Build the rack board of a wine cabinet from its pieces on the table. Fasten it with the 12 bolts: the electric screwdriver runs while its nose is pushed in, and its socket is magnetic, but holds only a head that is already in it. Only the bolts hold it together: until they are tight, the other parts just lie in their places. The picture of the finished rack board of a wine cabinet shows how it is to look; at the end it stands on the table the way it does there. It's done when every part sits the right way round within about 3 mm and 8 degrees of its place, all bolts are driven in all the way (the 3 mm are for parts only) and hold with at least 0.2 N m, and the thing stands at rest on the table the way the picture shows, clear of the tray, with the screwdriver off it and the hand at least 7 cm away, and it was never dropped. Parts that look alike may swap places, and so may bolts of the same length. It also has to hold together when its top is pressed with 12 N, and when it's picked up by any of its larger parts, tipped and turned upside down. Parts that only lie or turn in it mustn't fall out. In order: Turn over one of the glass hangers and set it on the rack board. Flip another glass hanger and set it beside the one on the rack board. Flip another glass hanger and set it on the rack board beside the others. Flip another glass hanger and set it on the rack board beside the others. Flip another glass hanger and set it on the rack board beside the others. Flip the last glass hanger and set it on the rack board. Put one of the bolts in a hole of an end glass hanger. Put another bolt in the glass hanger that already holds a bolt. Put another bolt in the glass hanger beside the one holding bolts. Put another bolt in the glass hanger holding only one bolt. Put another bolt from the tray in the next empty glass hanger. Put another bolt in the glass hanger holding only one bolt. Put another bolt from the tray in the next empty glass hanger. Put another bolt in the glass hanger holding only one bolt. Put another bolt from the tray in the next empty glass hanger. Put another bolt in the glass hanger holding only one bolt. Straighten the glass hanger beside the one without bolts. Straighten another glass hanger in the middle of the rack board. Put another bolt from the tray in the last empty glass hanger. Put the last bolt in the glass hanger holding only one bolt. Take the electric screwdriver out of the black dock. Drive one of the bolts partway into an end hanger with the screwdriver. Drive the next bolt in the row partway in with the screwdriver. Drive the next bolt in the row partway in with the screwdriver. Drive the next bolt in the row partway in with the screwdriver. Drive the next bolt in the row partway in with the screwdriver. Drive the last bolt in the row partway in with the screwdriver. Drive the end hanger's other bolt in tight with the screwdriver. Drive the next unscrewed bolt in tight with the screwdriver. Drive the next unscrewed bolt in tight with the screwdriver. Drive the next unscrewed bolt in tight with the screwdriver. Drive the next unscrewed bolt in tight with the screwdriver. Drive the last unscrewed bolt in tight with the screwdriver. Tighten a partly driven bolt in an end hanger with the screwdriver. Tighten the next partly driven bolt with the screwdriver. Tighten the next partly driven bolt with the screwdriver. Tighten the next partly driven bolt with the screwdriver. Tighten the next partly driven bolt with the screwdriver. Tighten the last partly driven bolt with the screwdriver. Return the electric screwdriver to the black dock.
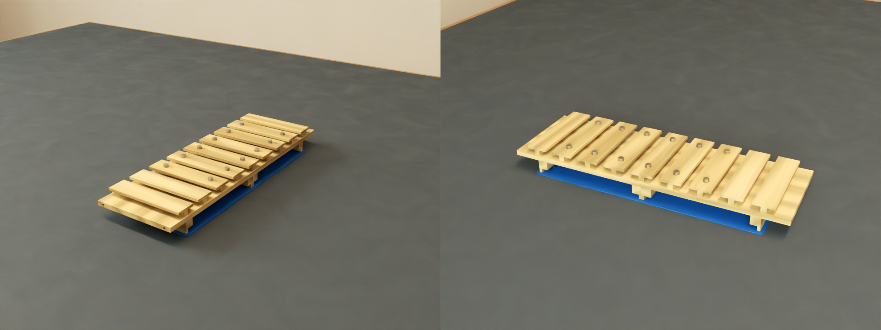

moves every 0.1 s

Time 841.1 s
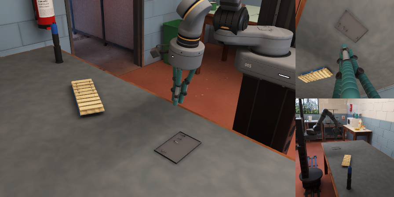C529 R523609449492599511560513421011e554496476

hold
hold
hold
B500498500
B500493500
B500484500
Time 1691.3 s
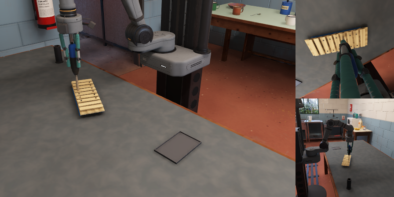C529 R422611529500600500421500562035e470522558

hold
R500504500
R500504500
hold
R500504500
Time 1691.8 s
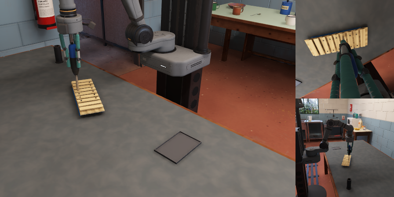C529 R422611529500600500421500562035e470522558

R500505500
hold
R500504500
hold
R500504500
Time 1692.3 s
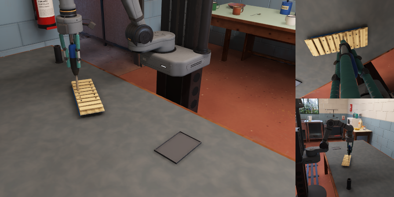C529 R422611529500600500421500562035e470522558

hold
R500505500
hold
hold
R500504500
hold
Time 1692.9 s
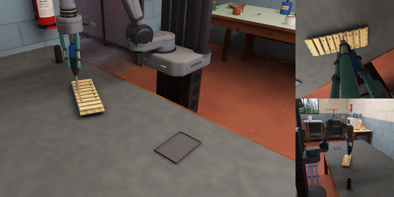C529 R422611529500600500421500562035e470522558

hold
hold
hold
hold
Re495503507
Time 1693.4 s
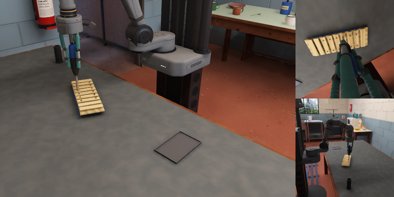C529 R422611529500600500421500562035e470522558

hold
hold
hold
hold
hold
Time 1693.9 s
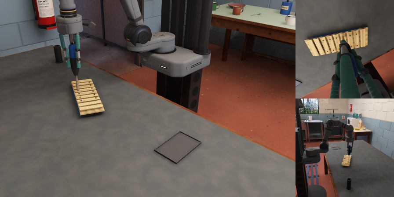C529 R422611529500600500421500562035e469523560

hold
hold
hold
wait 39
R500504500500497500500
R500503500500493500500
